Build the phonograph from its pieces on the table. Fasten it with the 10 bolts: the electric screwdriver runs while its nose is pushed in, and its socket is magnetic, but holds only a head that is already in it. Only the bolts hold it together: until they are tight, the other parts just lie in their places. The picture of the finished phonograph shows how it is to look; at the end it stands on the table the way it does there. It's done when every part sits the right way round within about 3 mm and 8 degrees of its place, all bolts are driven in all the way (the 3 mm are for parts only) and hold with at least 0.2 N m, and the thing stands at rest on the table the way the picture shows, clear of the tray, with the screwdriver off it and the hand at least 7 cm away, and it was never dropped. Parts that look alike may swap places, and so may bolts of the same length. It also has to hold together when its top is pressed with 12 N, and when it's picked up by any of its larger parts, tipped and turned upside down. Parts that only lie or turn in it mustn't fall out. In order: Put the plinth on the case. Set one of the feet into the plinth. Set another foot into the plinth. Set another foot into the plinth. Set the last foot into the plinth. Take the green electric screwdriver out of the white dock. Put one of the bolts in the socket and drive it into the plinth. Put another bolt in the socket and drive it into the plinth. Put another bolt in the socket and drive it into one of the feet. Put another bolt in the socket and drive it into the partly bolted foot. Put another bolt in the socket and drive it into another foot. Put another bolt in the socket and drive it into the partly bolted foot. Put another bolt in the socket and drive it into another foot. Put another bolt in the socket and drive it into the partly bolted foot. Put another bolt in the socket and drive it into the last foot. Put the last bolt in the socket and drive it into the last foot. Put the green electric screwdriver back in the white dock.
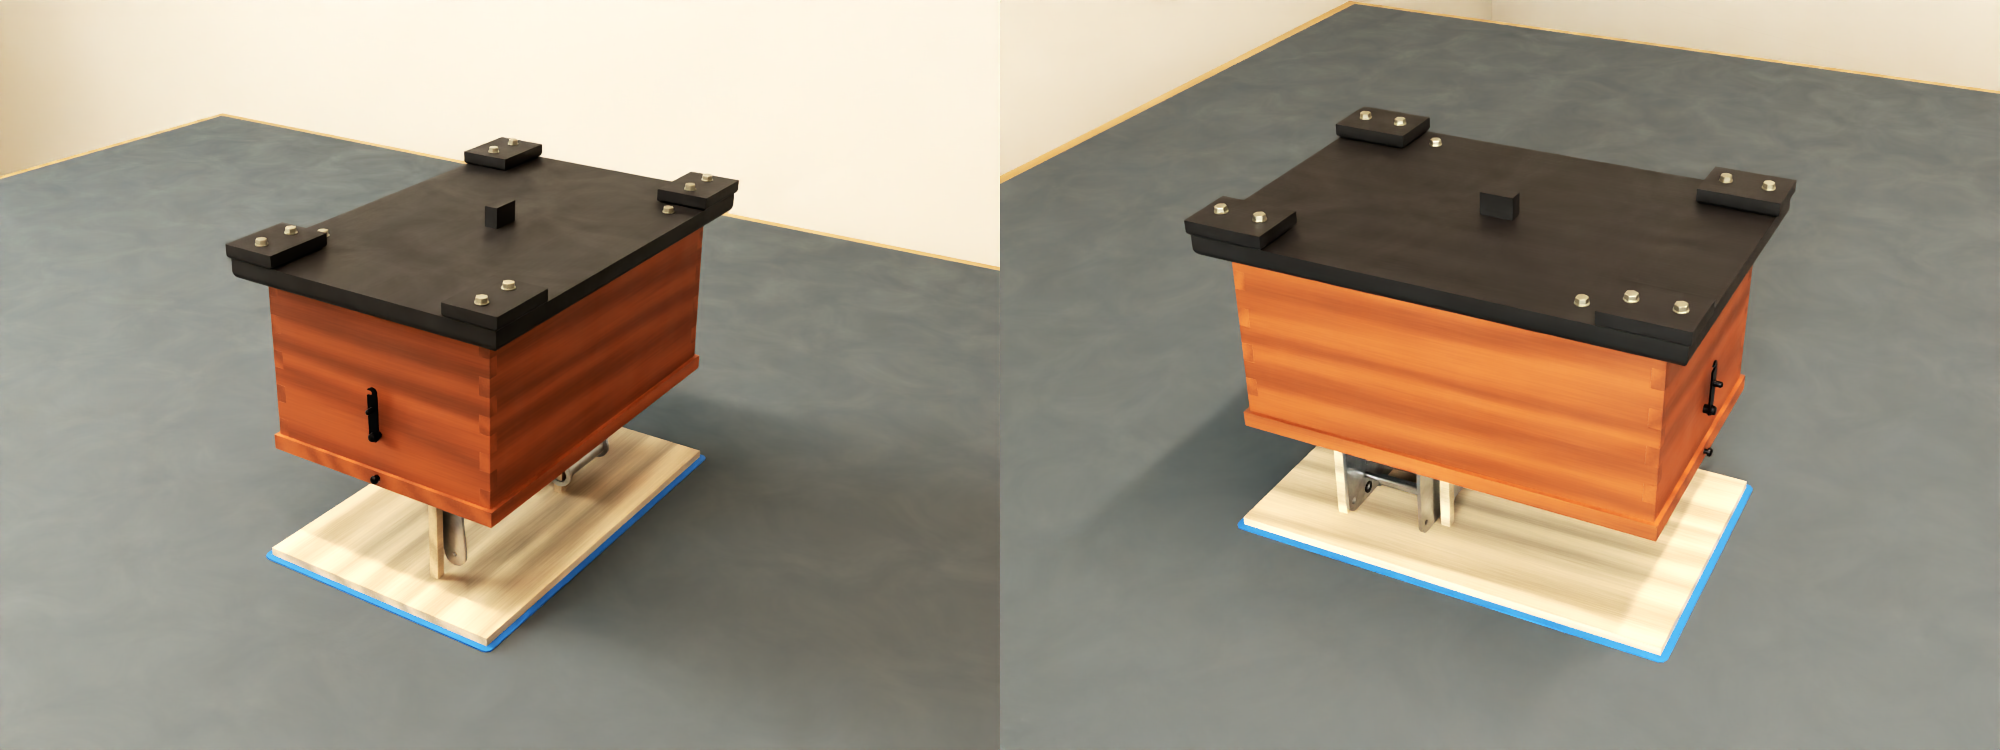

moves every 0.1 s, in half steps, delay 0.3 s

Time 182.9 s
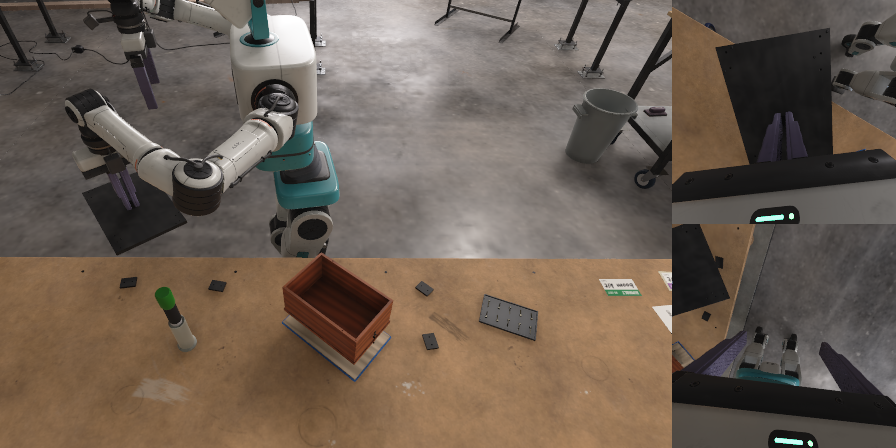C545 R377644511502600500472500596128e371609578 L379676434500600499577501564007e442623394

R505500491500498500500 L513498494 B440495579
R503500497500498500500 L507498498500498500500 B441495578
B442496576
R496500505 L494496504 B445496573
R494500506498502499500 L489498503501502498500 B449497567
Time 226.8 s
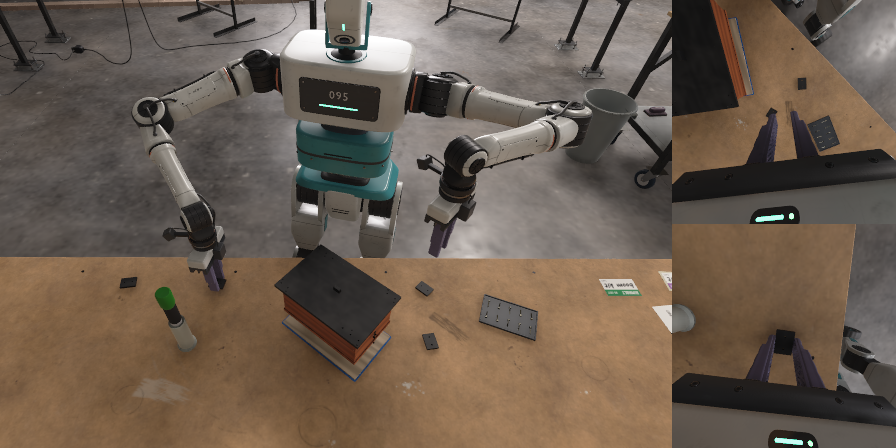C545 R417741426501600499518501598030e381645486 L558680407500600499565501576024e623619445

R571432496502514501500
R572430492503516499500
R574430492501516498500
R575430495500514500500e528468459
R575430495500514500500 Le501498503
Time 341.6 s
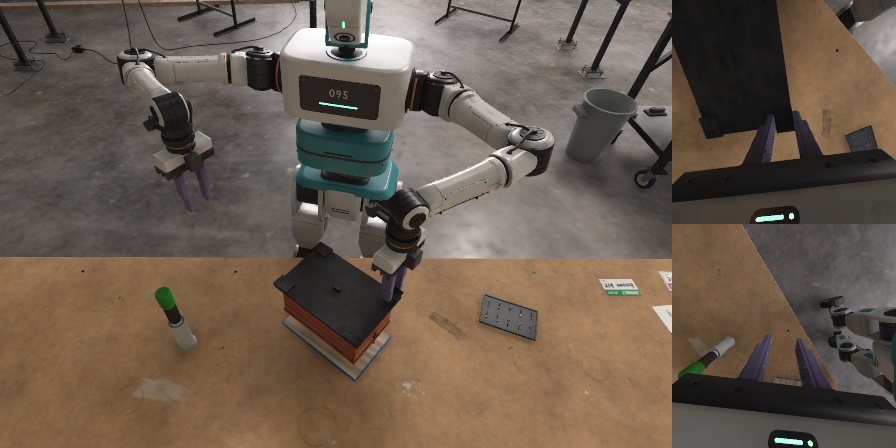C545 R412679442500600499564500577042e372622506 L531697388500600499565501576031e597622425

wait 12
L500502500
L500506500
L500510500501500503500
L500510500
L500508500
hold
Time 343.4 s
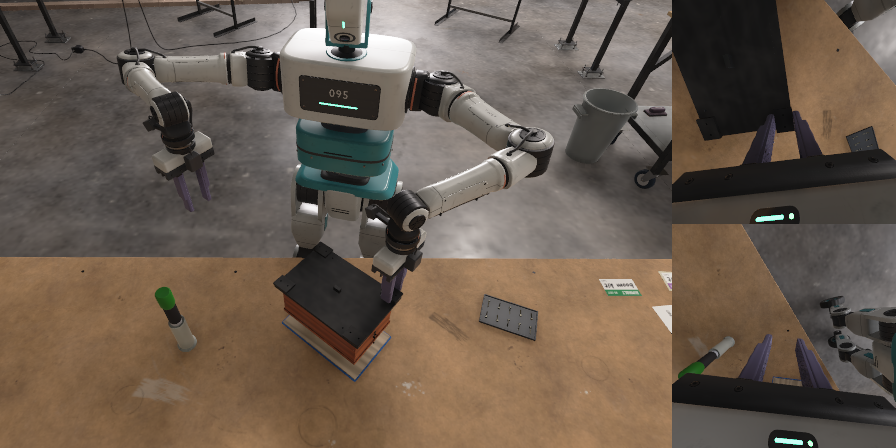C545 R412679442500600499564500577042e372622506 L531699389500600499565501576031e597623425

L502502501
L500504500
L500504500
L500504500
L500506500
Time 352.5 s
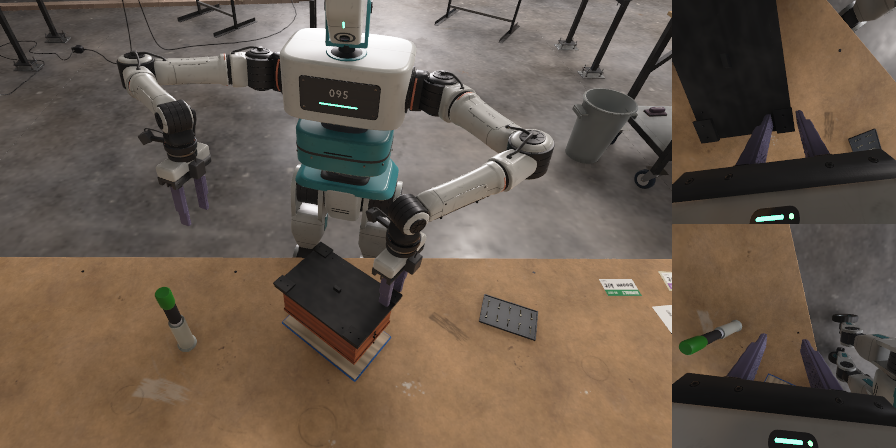C545 R411683433495599489534512593060e373623503 L531701389499600499565501576042e597624425

R494520441484440524500e502506488 L504472501
R494520441483440526500 L511462506
R493526443485442527500 L524462516
R494520439486442529500 L538458527
R494520441487444534500 L553458538
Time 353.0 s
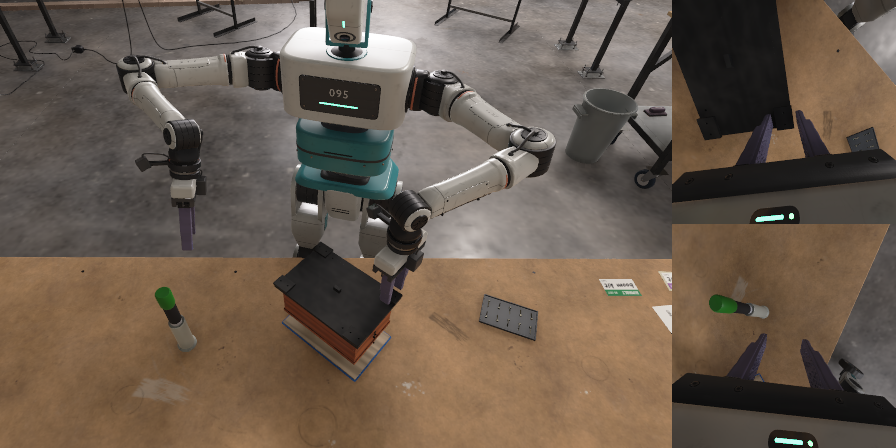C545 R410689417489595470475527593060e374624499 L531697389499600499565501576042e598622426

R494520441488446536500 L566464549501500498500
R494520441490448539500 L572468551
R494522441490452537500 L569470547
R494526446491456533500 L560470541
R493526456492466525500 L543478529
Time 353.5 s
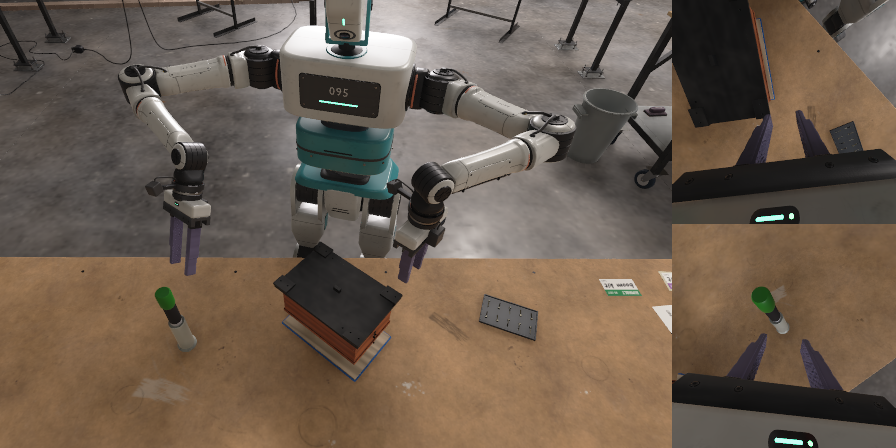C545 R409695402484586452424521562060e376628495 L543687397499600499565502576042e610619433

R494524467495478515500e507504485 L526488517
R497520478498490508500 L512496508
R496512486
R497506495
hold
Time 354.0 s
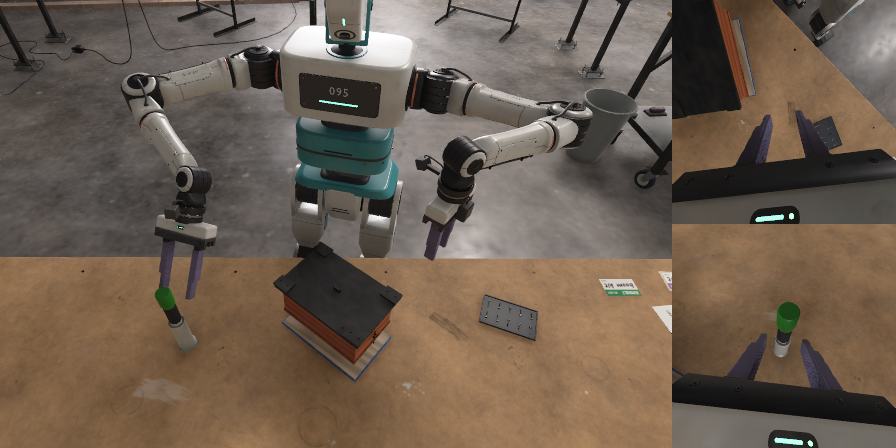C545 R407702389482578440404501529060e378631489 L557680407499600499565502576042e623619445

hold
hold
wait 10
R497508495
R495520488
R493532477
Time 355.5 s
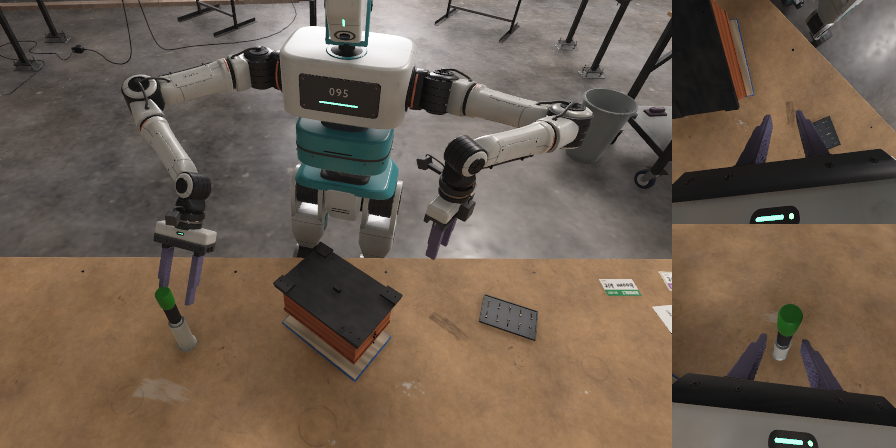C545 R407704387482577439404500528060e379631488 L557680407499600499565501576042e623619445

R490538467
R490540467
R492540472498500499500
R494530479
R495520488500500500460
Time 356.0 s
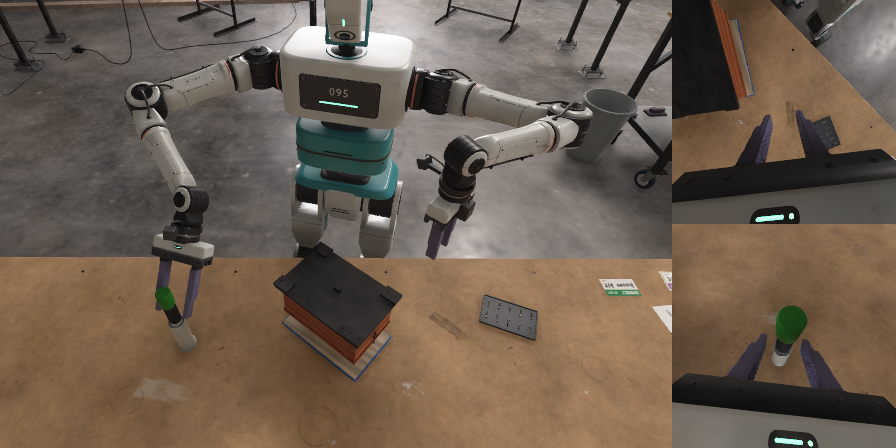C545 R405711381482577439404500529060e381634484 L557680407499600499565501576042e623619445

R496510494500500500460
R499504497500500500460
R501500498500500500460
R501504503500500500469
hold
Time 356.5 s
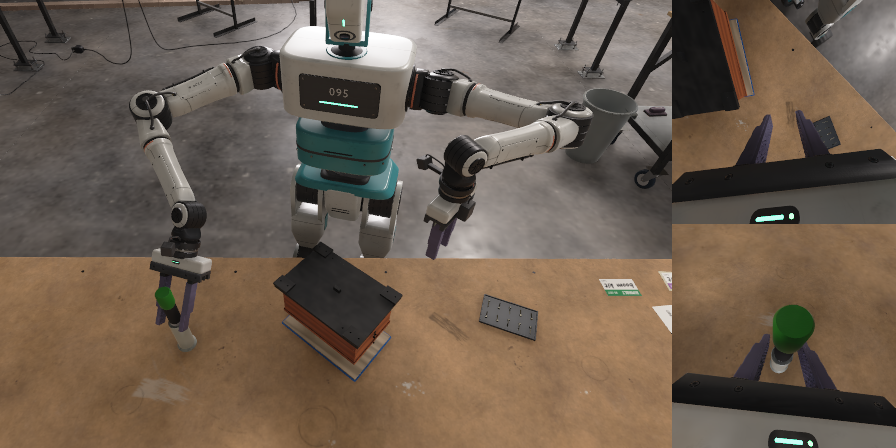C545 R403717377482577439404501529039e384638481 L557680407499600499565501576042e623619445

hold
hold
hold
hold
hold
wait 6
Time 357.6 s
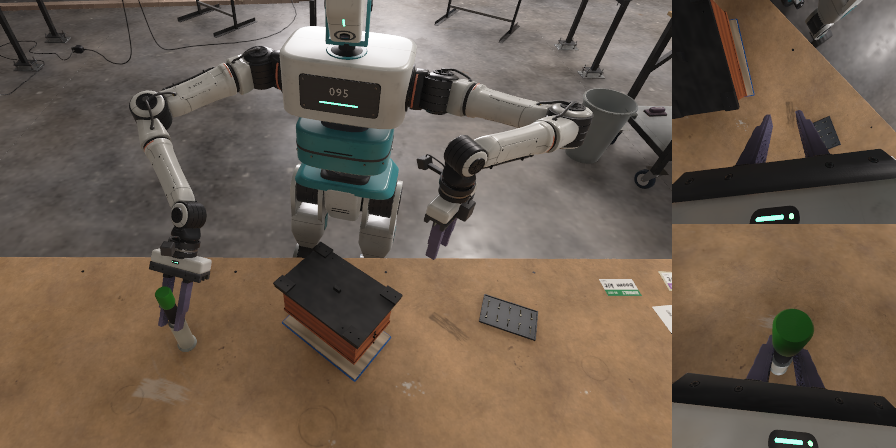C545 R403716376482576438404501528029e384638481 L557680407499600499565501576042e623619445

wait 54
R501500504
R501492504
R501476504
R501458504
R500442500
R501438498
R502440501
R499442502 L500500500
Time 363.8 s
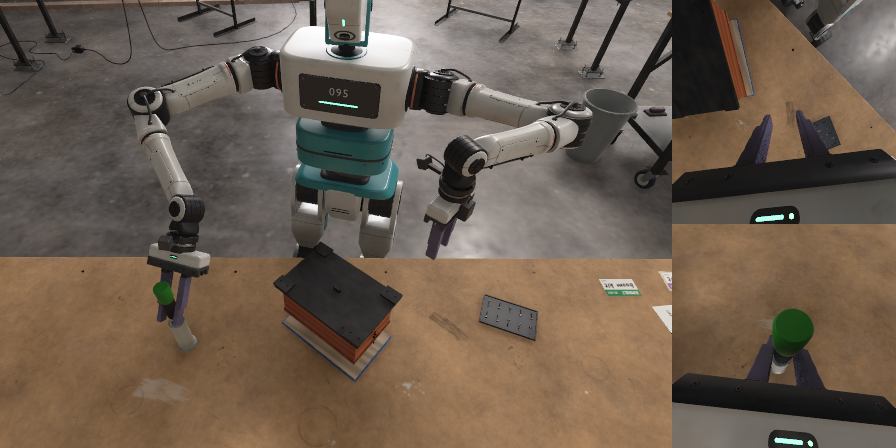C545 R403711377482577438404500529029e383636481 L557680407499600499565501576042e623619445

R498440499
R496440499
R500442500
R502442501e499470504
R504442508
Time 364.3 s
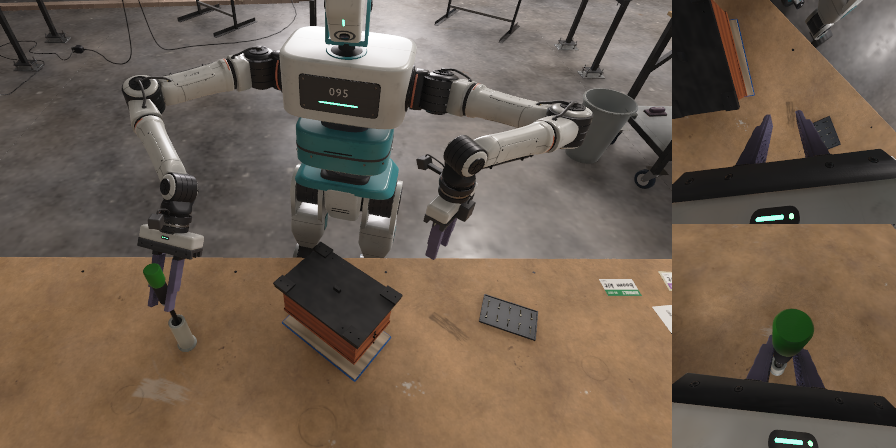C545 R403695377482577438404501528029e381629484 L557680407499600499565501576042e623619445

R507446519
R516448537
R523450554
R527454572
R530458583
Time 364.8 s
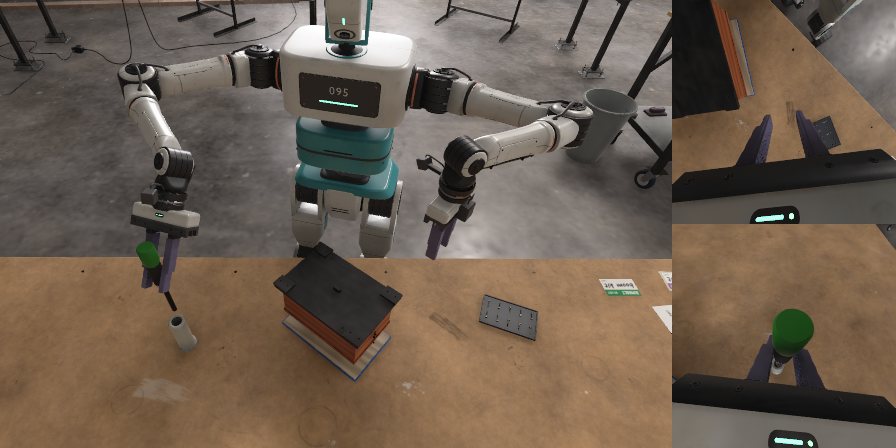C545 R404680380482577438404501528029e380622486 L557680407499600499565501576042e623619445

R529458587500498500500
R529458587
R527462580
R524468569
R518476550
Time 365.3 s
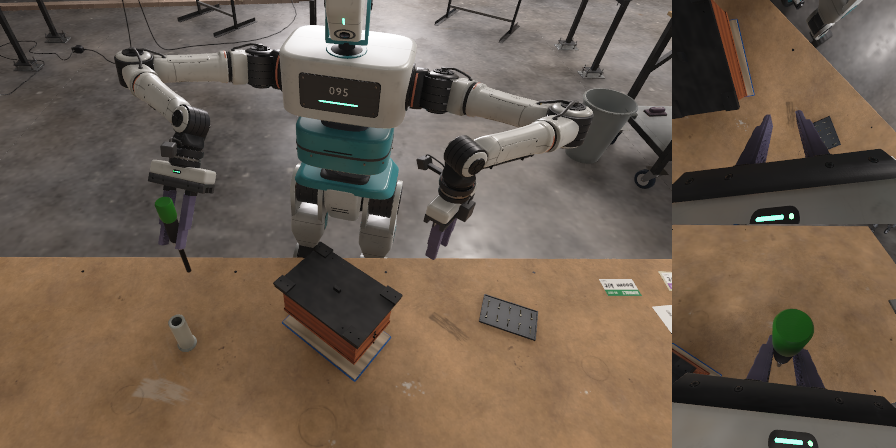C545 R411668401483576437404501527029e375619498 L557680407499600499565501576042e623619445

R510486533
R505494516
hold
hold
hold
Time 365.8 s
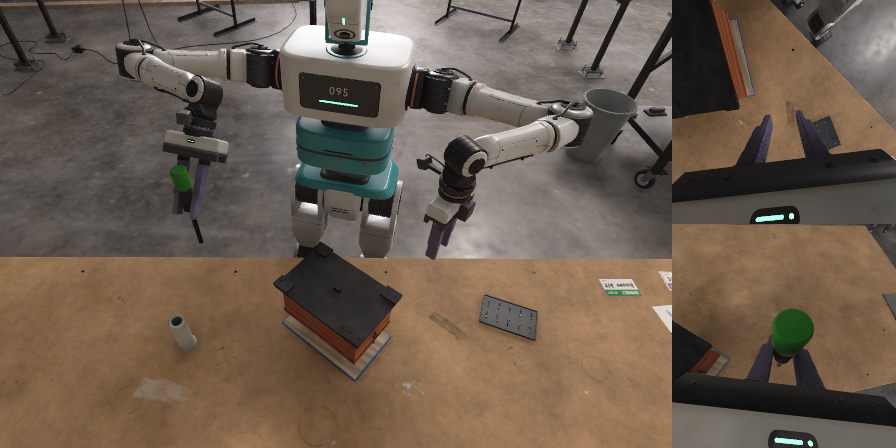C545 R416661415483576438404501527029e372617507 L557680407499600499565501576042e623619445

R500494500 L500494500
R503488499 L502490501 B500500506
R514490490499496502500 L513492506500496500500 B500500520
R533496475499492502500 L535498515500492500500 B500500538
R550498463500488500500 L551502523500488500500 B500500552
R553498465500488500500 L551502525500488500500 B500500559
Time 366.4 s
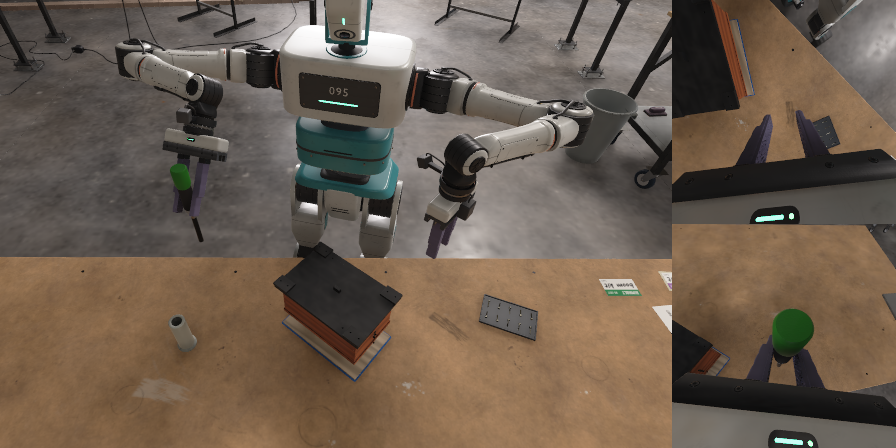C545 R417660415483576438404501527029e373617506 L558679407499600499564501576042e623619445

R539498477500492500500 L533500521500492500500 B500500558
R514496494 B500500548
R485496508498502499500 L487500494501502498500 B500500532
R456498519498508499500 L466500474501508498500 B500500514
R439500527498512499500 L455500464501512498500
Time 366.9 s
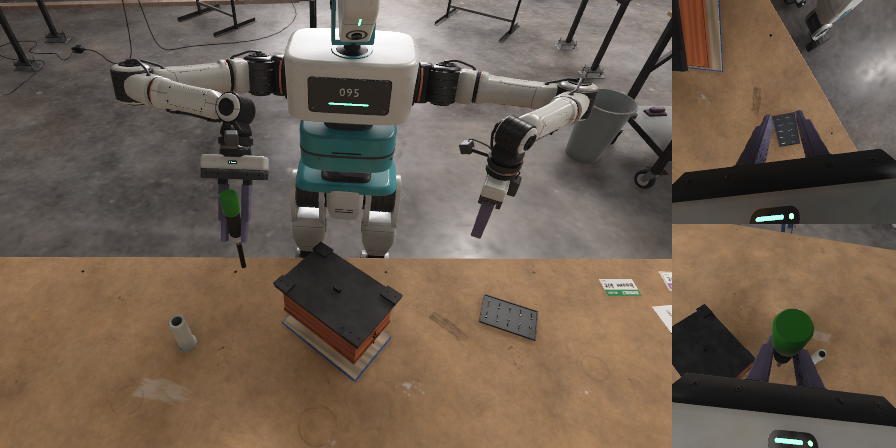C545 R450660393500577436400500500029e383615471 L588679425499600499541501591042e641621478

R444500524500512500500 L460498468500512500500
R465498518500508500500 L475498481500508500500
L490500493
R497502503500502500500 L497506497499502502500
hold
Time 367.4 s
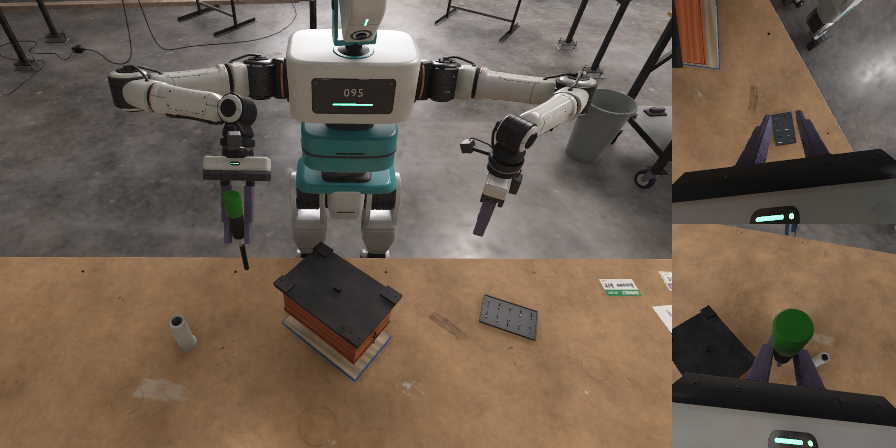C545 R447660394500576435400500501029e381617472 L586679424500600499542501591042e639619477

L500502500500500500500
hold
hold
hold
R500496500 L500498500
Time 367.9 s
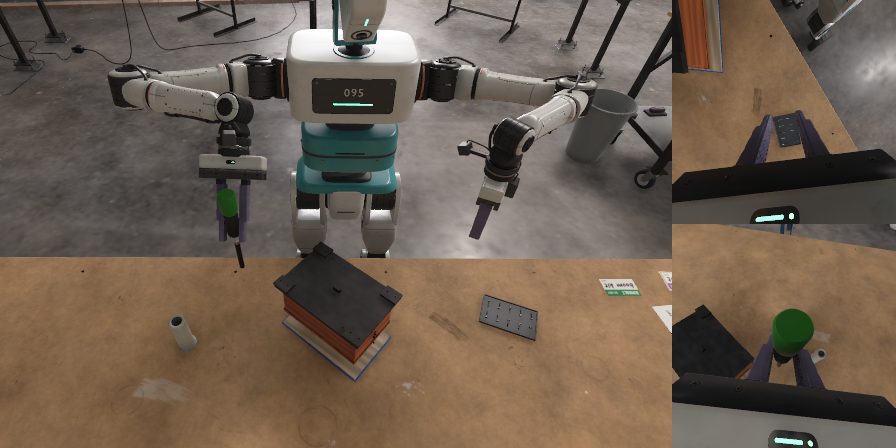C545 R445661395498576435400500503029e380618474 L584680422500600499544501590042e638619475

hold
Re502512501 Le498512499
Le498522499
Re503522499 Le497524497
Re503520497 Le497522497
Re503524497 Le497526497
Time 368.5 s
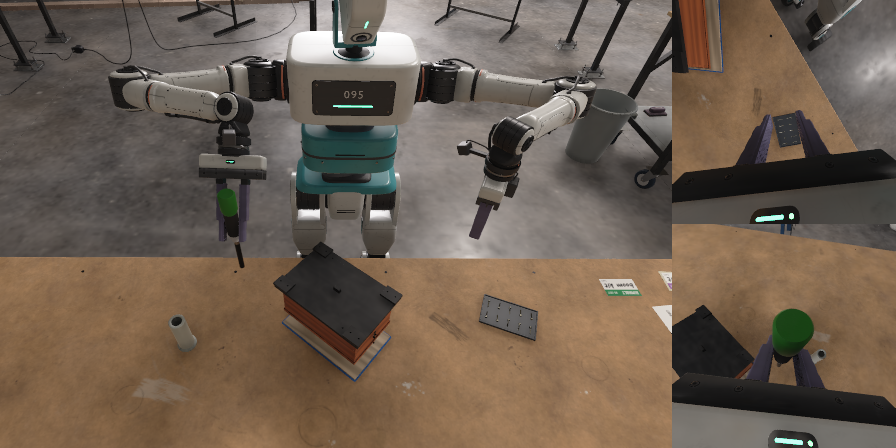C545 R445661396499576435400500503029e380619474 L584680423500600499544501590042e638620475

Re505526497 Le495528496
Re505524497 Le495526496
Re505522497 Le495524496
hold
R499500502e503516497 L500500500e497516497
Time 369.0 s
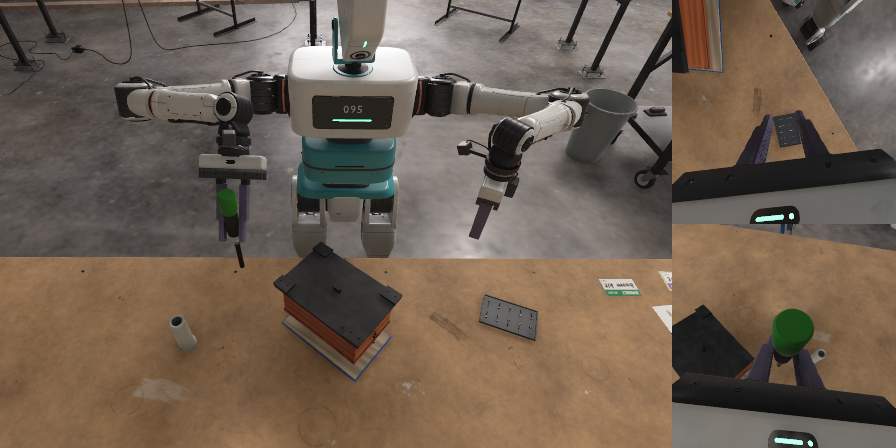C545 R445661395498576435400500503029e381625473 L584680422500600499544501590042e637627474

L500502500
hold
hold
R502500501
hold
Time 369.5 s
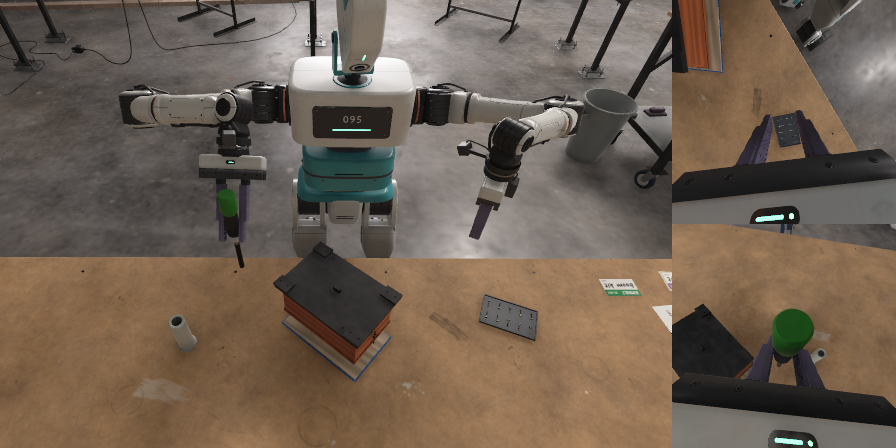C545 R445661396498576435400500503029e382630473 L584679422500600499544501590042e636632473

hold
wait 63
R504498501 L502502501500498500500
R511498504500496500500 L506510500500492500500
R527496509500492500500 L511522497500482500500
R549494512502488501500 L520538496500470500500
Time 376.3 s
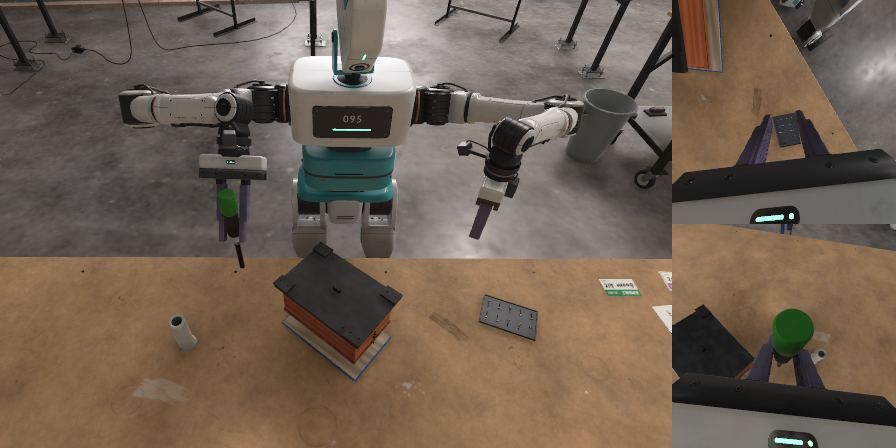C545 R445661395498576435400500503029e382630472 L584680422500600499544501590042e636632473

R569492514502484501500 L528554492500458500500
R587492518502478501500 L537566491500446500500
R596494523502476501500 L542570488500440500500
R599494526503476499500e540474460 L542572486500438500500
R599494526503474499500 L542574486498438499500
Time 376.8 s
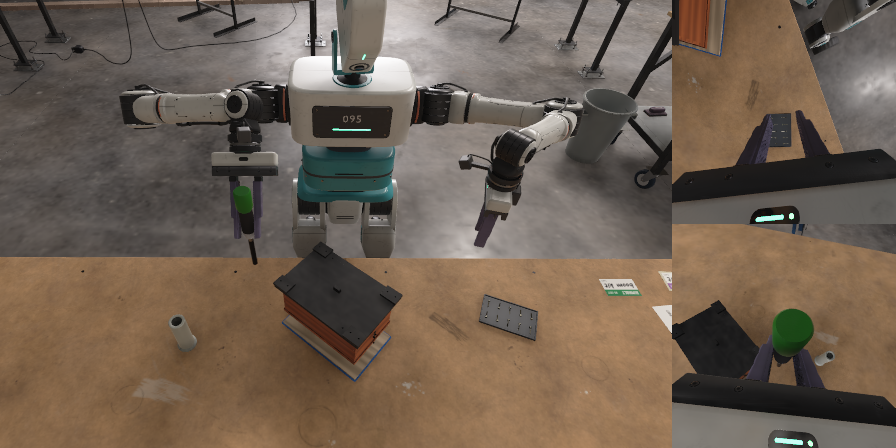C545 R455660398504576436400500494029e385628468 L588688421500600500523500597042e638635476

R598492523502474501500 L540572488498440499500
R598492523502474501500 L540570488498440499467
R598492521501476498500 L540570488498440499500e505512510
R598492521501476498500 L540570488500440500500
R598492523499474497500 L540572486500440500500
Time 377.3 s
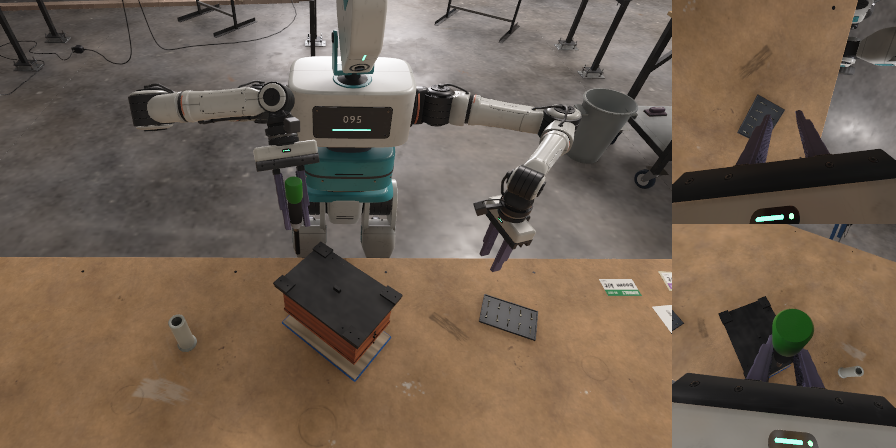C545 R482658405518578440404500471029e397621457 L600707418501600500466500594042e641642481

R597494525499474497500 L540576486498442499500
R598492523497474497500e559486475 L536570486498448499500
R596490521496476499500 L531564489498456499500
R590492521498478499500 L523554493498470499500
R580494518499480497500 L514540496498482499500
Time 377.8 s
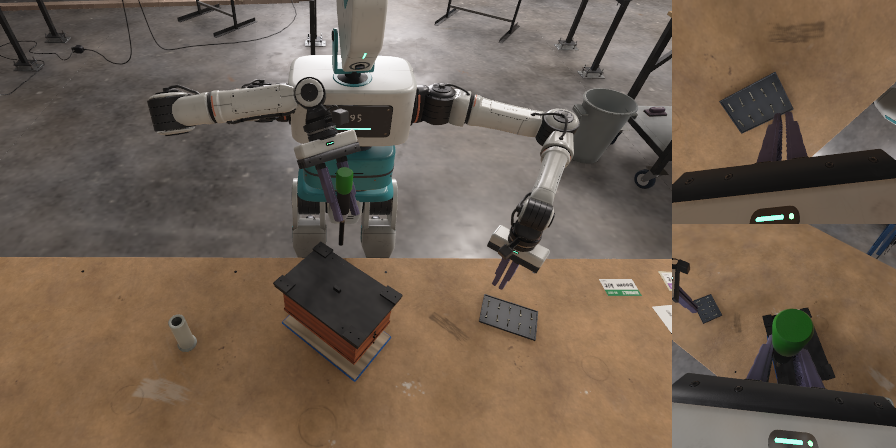C545 R508657411532578446413501450029e413617446 L611727414501600501421500561007e642646482

R558502515499484497500 L505526497e497500495
R537506510499490497500 L501514498
R517508506498494499500
R505508504 L499502502
hold
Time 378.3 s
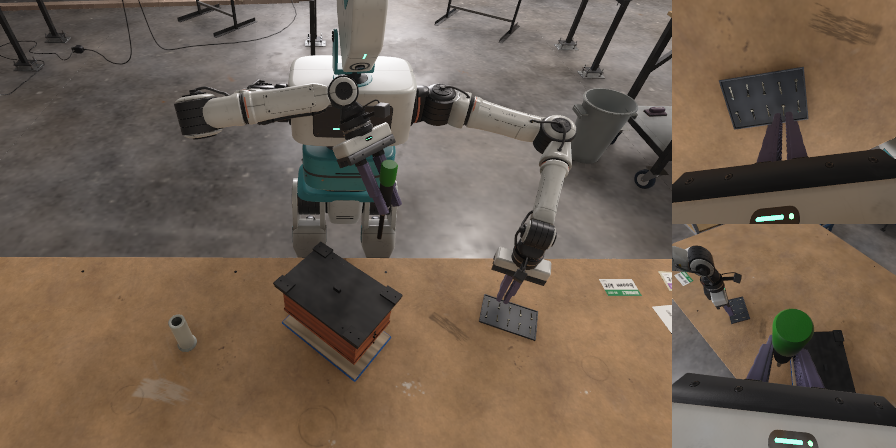C545 R531656416542577452425500434029e428614441 L617741413501600501408500539007e641650480

hold
hold
hold
hold
hold
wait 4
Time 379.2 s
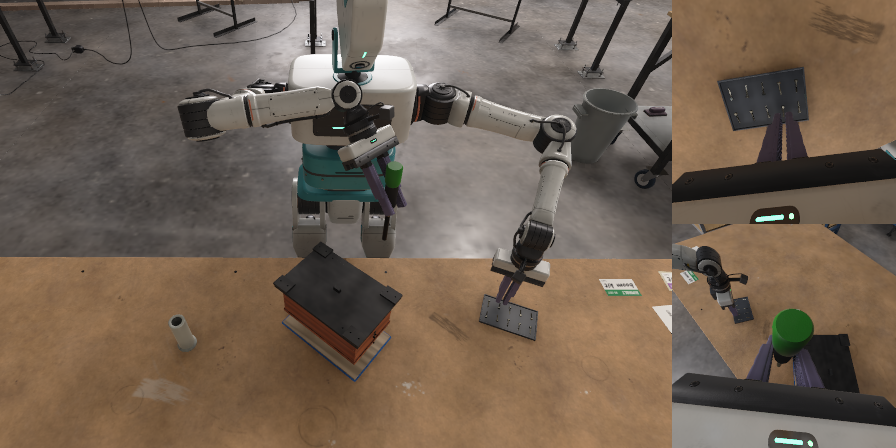C545 R533658417544576452426500432029e429615440 L617741413501600500408501539007e641649480

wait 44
L500502500505502497500
L500506500514506496500
L500512500519508493500
L499516502520510492500
L499514502514508494500
L502510501
L502508501
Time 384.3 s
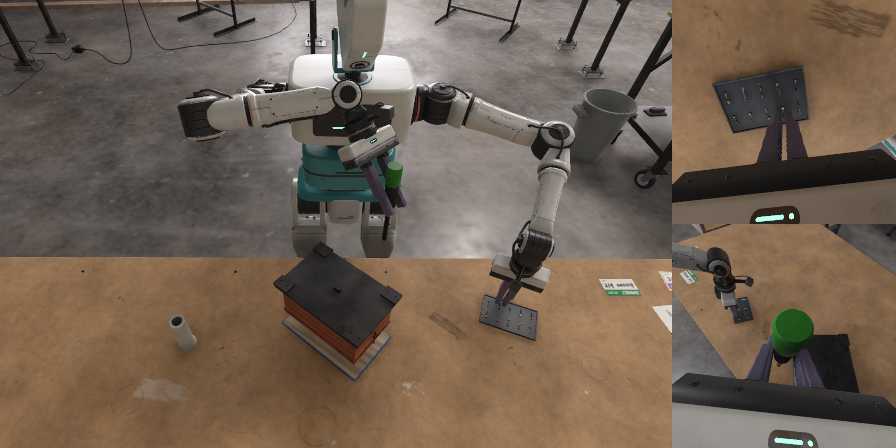C545 R533658417544576452426500432029e429615440 L617743413504599510410499543007e638650474

hold
L500500500
L500500500500500500503
L500500500500500500503
L500500500500500500503
L500500500500500500503
hold
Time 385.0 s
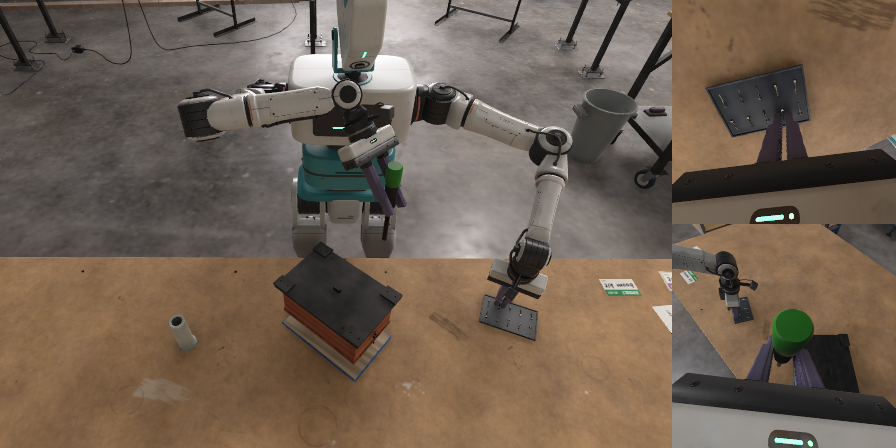C545 R533658417544576452426500432029e429615440 L617745413506599515411499546007e635651470

L500500500500500500496
hold
hold
hold
hold
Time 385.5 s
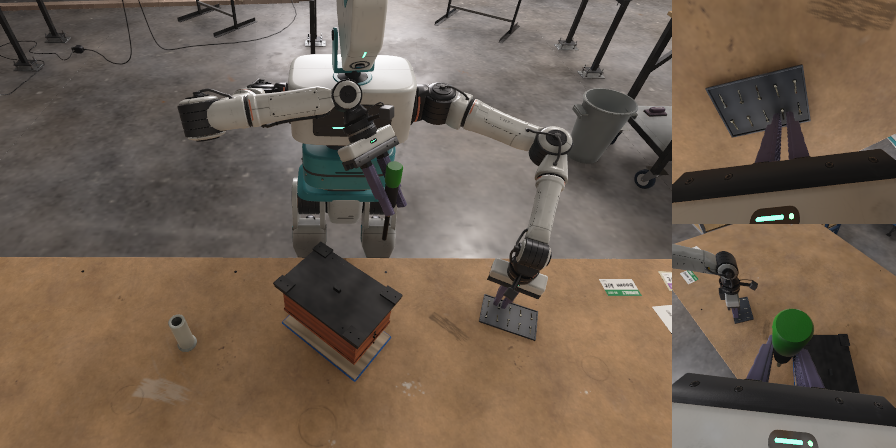C545 R533658417544576452426500432029e429615440 L617745413506599515411499546009e635651470

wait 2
L502500501497500501500
L502502501493500502500
L500504500488500505500
L498504499486500506500
L497506497485500508495
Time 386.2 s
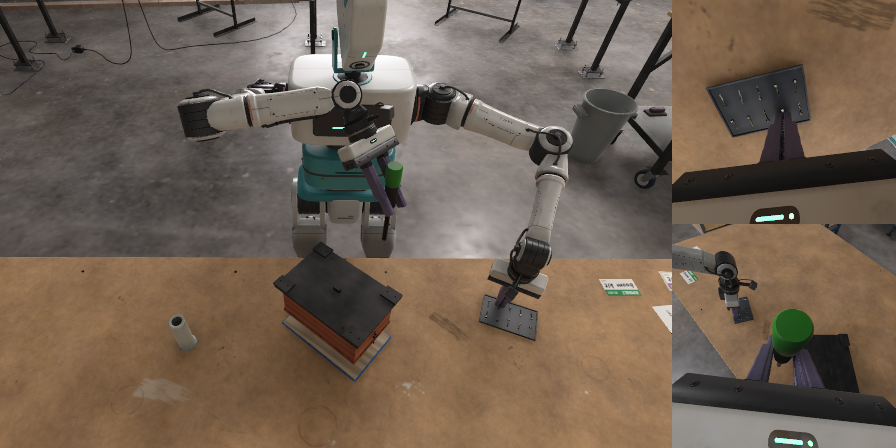C545 R533658417544576452426500432029e429615440 L617745413506599514411499546003e636651470

L497506497487500506500
L497506497492500504500
L498506499497500503500
hold
hold
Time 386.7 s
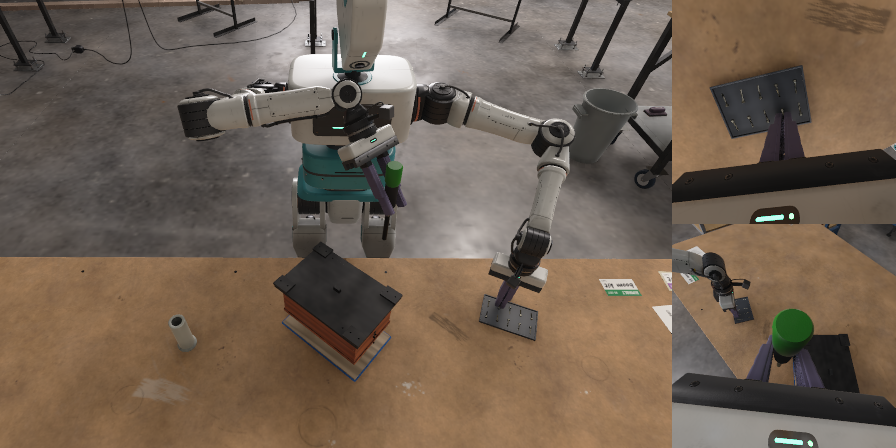C545 R533658417544576452426500432029e429615440 L617746412501600501411501546003e640651478

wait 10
L500502500
L499494502
L493480502499502502500
L483464501498506508500
L463456505496514518500
L437454507495522530500
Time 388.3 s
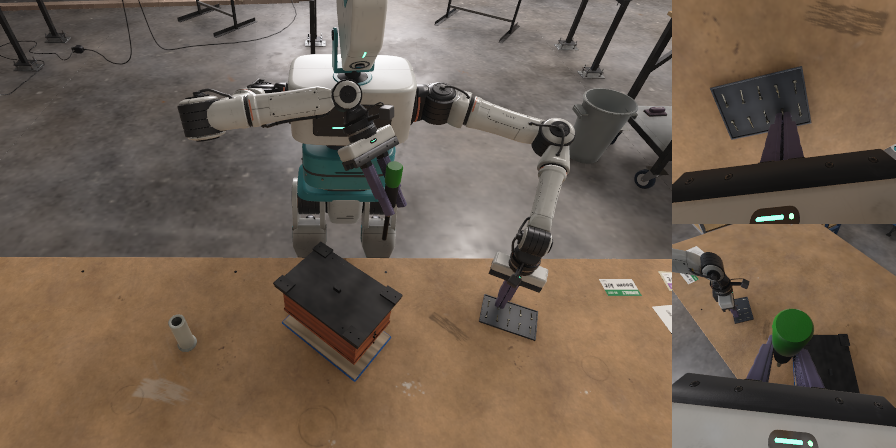C545 R533658417544576452426500432029e429615440 L616745412500600500411500546002e640651479

L415452508493528540500
L400448512493534548500
L395446514488538551500
L393448512483536553500
L393448512481534553500
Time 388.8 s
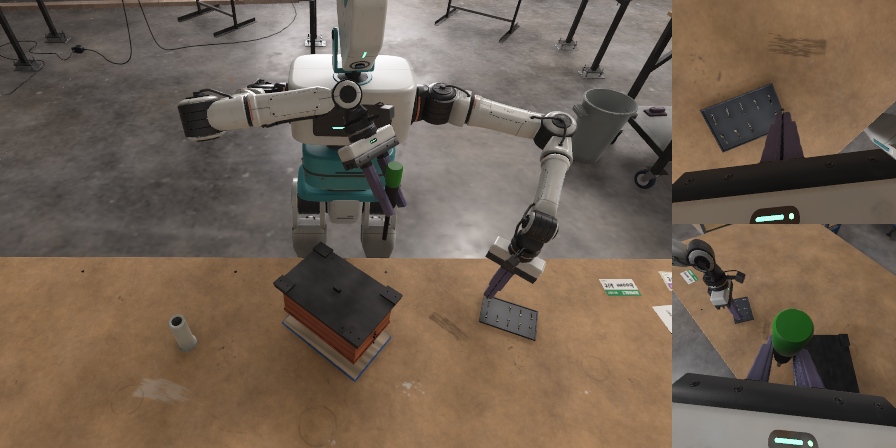C545 R533658417544576452426500432029e429615440 L603734413480598497421485559002e642649484

L393446514478532554500e501504504
L393444512475530553500
L396444510473526552500
L396446510470524553500
L398442511466520552500
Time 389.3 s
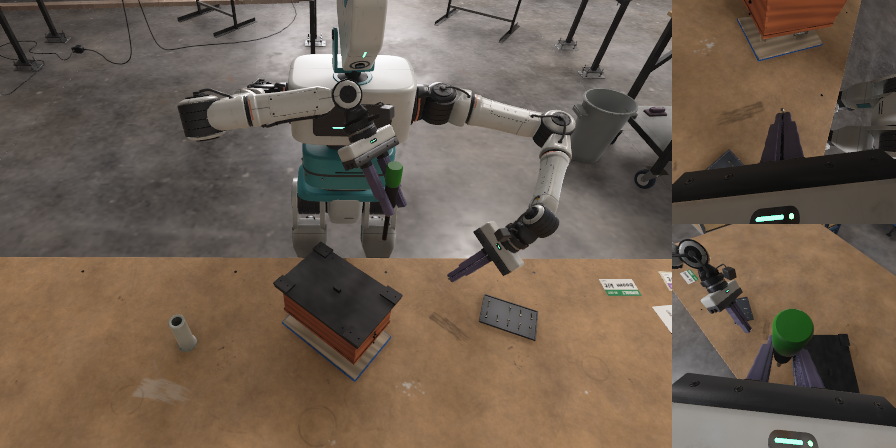C545 R533657417544576452426500432029e429615440 L574719417436577497457468584002e643650487

L401442512464516552500
L404442511465514550500e488534479
L413448510471512543500
L424458507477508532500
L446472504484504522500
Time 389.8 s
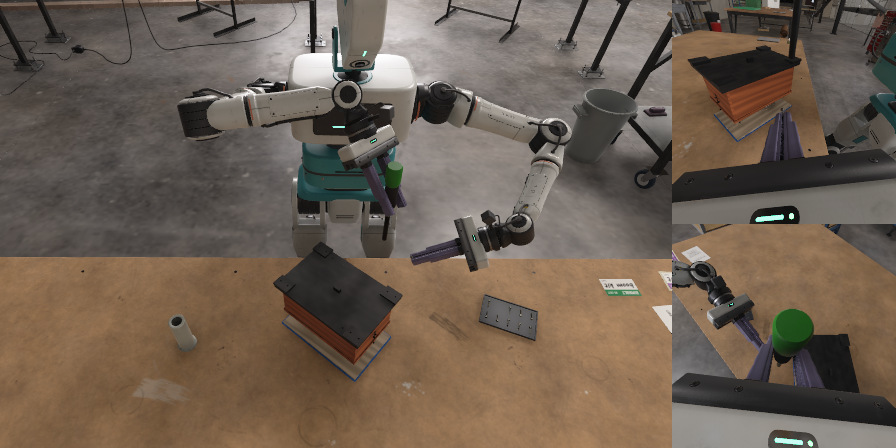C545 R533658417544576452426500432029e429615440 L545703419407537496489483598002e642656485

L468486502492502512500
L485496501
hold
hold
hold
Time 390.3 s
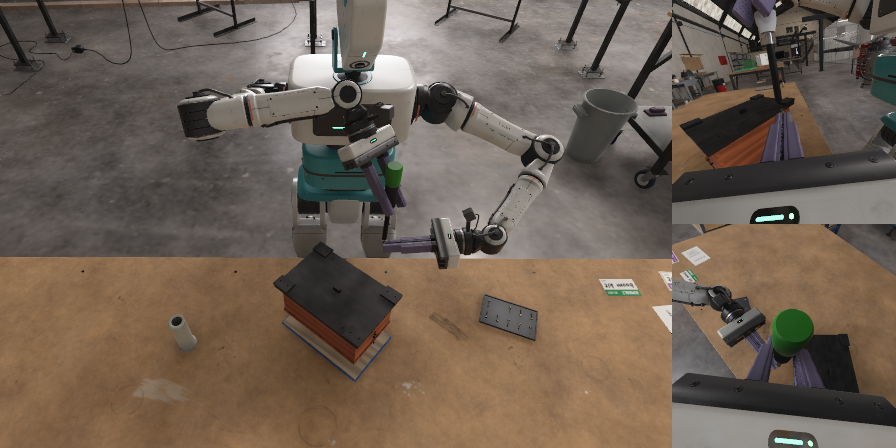C545 R533658417544576452426500432029e429615440 L528694421401511498498501600002e638665480

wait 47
R499500502
R499504504
R497508503
R496512505
R496512505
R497512503
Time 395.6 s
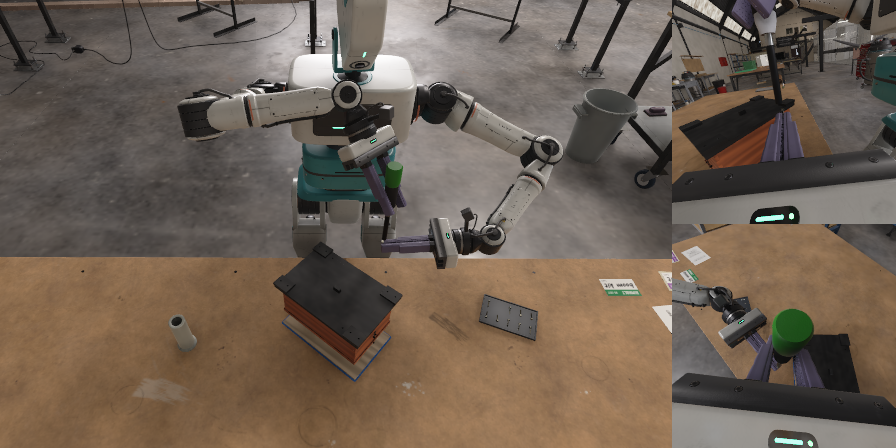C545 R533658417544576452426500432029e429615440 L527694421401510498498501600002e638665479

R499510502
R500510500
R500512500
R500514500
R499516502
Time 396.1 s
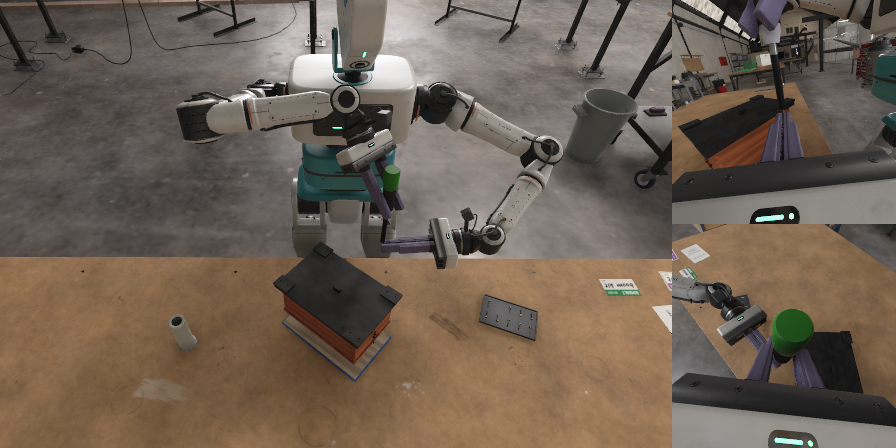C545 R532661418544576452426500432029e428616440 L527694421401511498498501600002e638665479

R499518502
hold
R500512500
hold
R499510502
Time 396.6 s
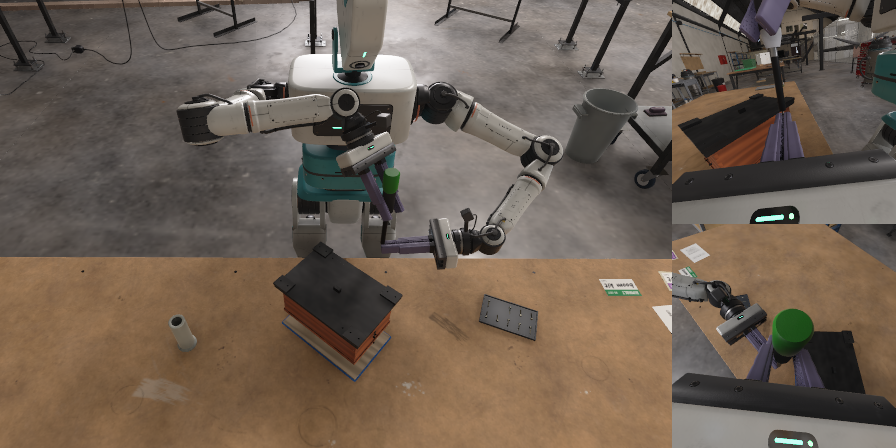C545 R532663418544576452426500432029e428618439 L527694421401512498498501600001e638665479

hold
hold
hold
L500496500499500502514
R500506500 L500496500499500502513
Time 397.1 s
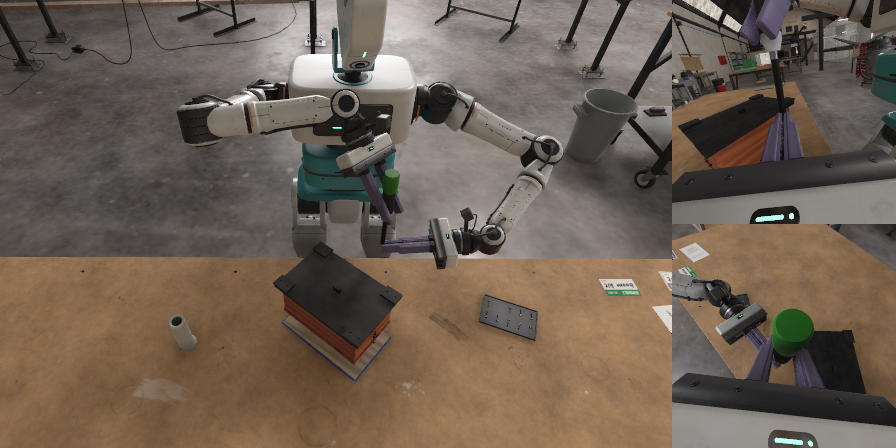C545 R532663418544576452426500432029e428618439 L527694421401511498499501600002e638665479

R500500500
hold
R502496501
hold
hold
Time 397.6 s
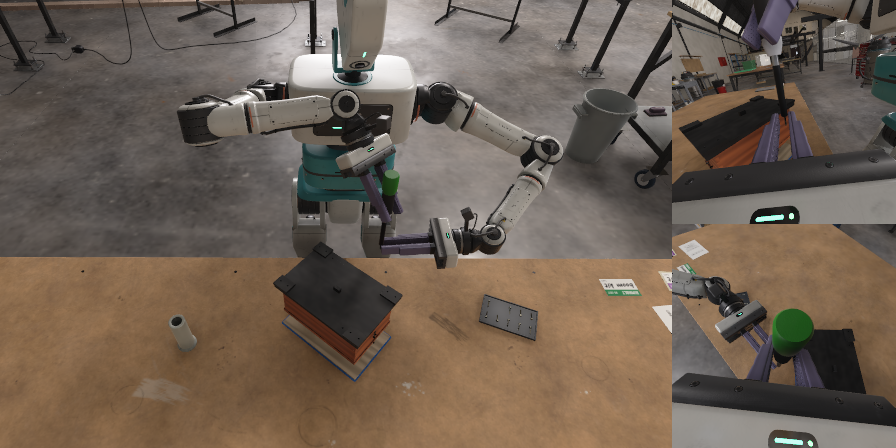C545 R532664418544577453426500432029e428618439 L527693421401511499499501600016e638664479

hold
hold
hold
hold
hold
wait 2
